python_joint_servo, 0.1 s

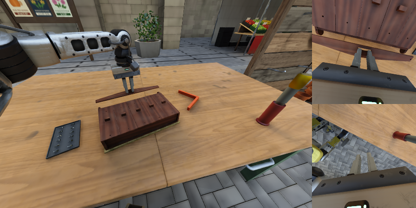R joints 143 63 -104 106 -57 115 -12, 329 -300 1032, 0 0 -100, 86 -51 0, 19. L joints 108 30 -105 69 -74 90 -109, 548 194 865, 0 0 -100, -55 83 0, 17. Torso joints 237. Base. Head 7 38. Camera 126 11 1123, 78 10 -62, 12 -99 0
right.servo_j([2.489, 1.104, -1.806, 1.856, -0.986, 2.011, -0.204])
right.gripper.move(0.019)
left.servo_j([1.880, 0.519, -1.830, 1.204, -1.286, 1.568, -1.904])
left.gripper.move(0.017)
torso.move(0.237)
base.move(0.000, 0.000, 0.000)
head.move(0.124, 0.666)

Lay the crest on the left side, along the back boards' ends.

left.servo_j([1.879, 0.517, -1.829, 1.201, -1.283, 1.571, -1.904])
left.gripper.move(0.000)
